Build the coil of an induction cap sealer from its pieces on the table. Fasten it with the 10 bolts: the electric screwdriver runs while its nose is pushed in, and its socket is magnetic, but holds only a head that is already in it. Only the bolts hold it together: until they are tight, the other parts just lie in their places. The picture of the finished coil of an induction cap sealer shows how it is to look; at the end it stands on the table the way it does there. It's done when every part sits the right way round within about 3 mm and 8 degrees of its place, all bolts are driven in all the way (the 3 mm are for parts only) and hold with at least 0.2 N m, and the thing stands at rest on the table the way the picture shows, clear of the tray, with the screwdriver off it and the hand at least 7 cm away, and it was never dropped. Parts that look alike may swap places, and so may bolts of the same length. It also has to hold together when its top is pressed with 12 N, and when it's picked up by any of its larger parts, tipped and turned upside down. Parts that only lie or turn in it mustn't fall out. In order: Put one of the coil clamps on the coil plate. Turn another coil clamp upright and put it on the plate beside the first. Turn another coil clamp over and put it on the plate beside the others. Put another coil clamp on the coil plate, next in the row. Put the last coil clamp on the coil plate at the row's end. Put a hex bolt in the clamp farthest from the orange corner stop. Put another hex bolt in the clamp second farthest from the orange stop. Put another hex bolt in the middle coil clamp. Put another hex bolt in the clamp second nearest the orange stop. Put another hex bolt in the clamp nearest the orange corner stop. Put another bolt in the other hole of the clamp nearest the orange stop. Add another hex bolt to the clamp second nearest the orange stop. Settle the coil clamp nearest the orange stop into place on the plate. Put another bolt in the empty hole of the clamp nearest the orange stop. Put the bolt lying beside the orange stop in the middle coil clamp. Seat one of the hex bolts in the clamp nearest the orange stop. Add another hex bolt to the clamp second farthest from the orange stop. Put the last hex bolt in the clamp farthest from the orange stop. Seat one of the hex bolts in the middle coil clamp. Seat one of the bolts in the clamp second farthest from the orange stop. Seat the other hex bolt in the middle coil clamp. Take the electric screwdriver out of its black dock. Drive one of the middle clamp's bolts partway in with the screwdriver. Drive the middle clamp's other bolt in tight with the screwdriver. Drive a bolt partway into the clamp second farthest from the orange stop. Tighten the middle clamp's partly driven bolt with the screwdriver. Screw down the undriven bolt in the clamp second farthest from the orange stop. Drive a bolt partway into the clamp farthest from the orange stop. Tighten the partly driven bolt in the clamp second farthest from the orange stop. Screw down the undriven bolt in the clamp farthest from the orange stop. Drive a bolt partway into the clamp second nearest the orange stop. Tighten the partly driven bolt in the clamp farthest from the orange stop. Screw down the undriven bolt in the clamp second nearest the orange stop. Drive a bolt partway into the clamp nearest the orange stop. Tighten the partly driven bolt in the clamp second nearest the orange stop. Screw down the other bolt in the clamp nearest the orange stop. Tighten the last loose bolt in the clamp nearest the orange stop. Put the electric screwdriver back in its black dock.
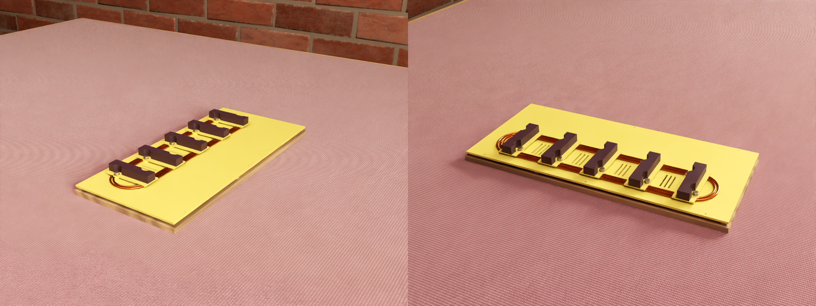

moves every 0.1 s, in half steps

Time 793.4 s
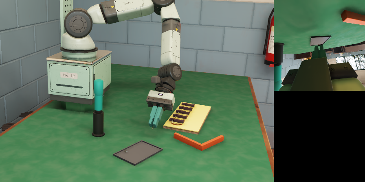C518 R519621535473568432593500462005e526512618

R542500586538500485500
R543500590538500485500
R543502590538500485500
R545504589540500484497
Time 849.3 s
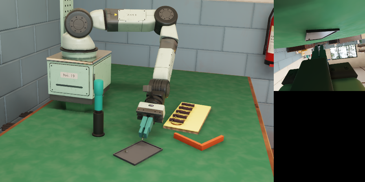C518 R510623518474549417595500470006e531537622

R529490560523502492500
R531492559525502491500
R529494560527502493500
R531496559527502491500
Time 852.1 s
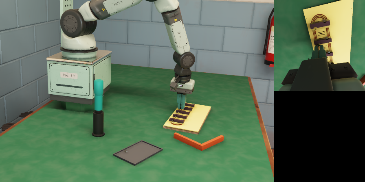C518 R553629604505599514593500464006e514500580

hold
R500500500
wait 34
R500502500502498500500
R500504498504496497500
hold
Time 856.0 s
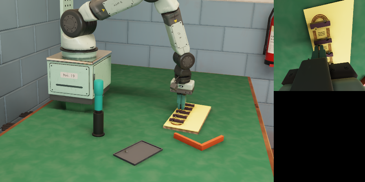C518 R553630604506599515594500466006e514500579

R500502498500498500500
R500500500
hold
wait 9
R500502500
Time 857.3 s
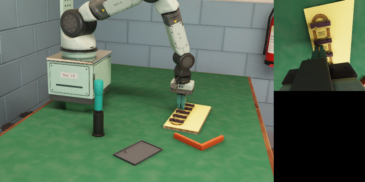C518 R553630604506599515594500467006e514501579

R500504500
hold
R500502500
R500502500
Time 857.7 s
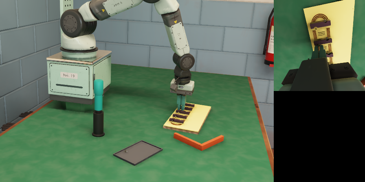C518 R553630604506599515594500467006e514501579

R500502500
R500502500
R500502500
R500502500
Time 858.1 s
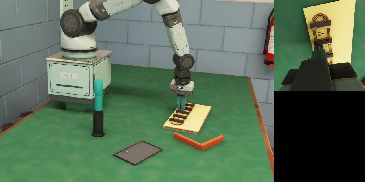C518 R553631604506599515594500467006e514501579

hold
hold
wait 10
R500504500
hold
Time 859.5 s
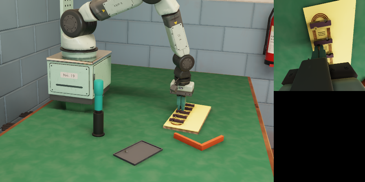C518 R553631604506599515594500467006e515502579

hold
hold
hold
hold
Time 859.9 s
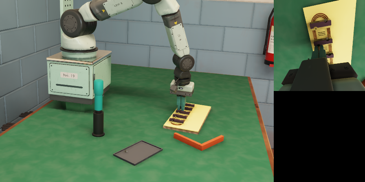C518 R553631604506599515594500467006e515502579

hold
hold
hold
hold
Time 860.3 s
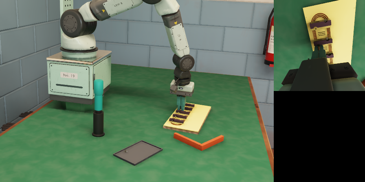C518 R553631604506599515594500467005e515502579

hold
hold
hold
hold
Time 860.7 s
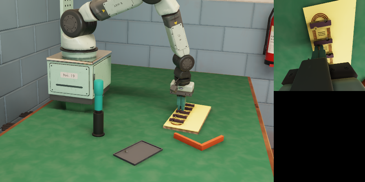C518 R553631604506599515594500467005e515502579

hold
R500500500502500500516
hold
R500500500500500500500
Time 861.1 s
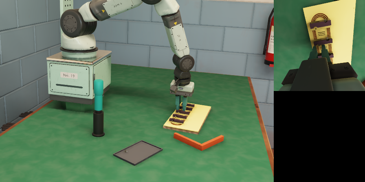C518 R553631604506599516594500467022e514502578

hold
hold
hold
hold
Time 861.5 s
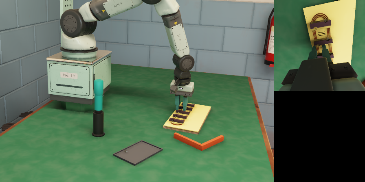C518 R553631604506599516594500467021e514502579

hold
hold
hold
hold
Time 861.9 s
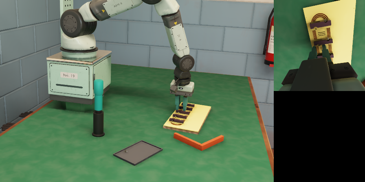C518 R553631604506599516594500467021e514502579

hold
hold
hold
hold
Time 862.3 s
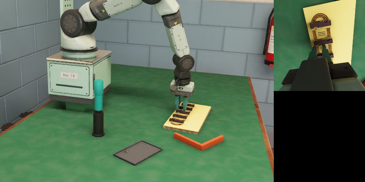C518 R553631604506599516594500467021e514502579

hold
hold
hold
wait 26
R500500500498500502500
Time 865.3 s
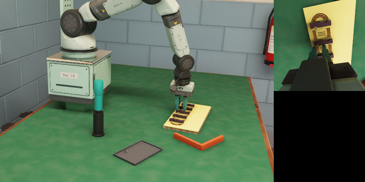C518 R553631604505599516594500467021e514502579

R500500500495502507500
R500500500492504510500
R500498500490504510500
R500498500492502510500
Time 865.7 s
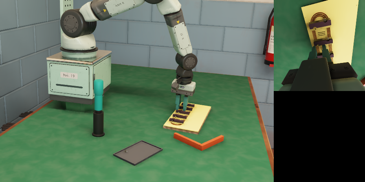C518 R553631604499600510593504464021e516502583

hold
R500500500
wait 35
R500500502
hold
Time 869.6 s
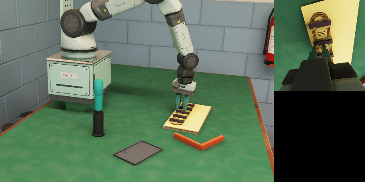C518 R553631604497600509593506464021e517502584

hold
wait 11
R500500500500500500486
hold
hold
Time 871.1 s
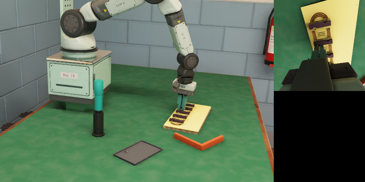C518 R554631604497600509593506464005e517502584

hold
hold
hold
hold
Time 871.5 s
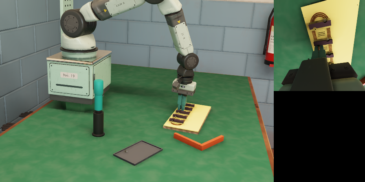C518 R553631604497600509593506464005e517502584

hold
hold
hold
R500500500500500500497
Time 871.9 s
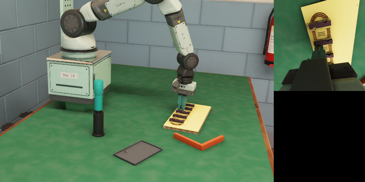C518 R553631604497600509593506464005e517502584

hold
hold
R500500500500500500509
hold
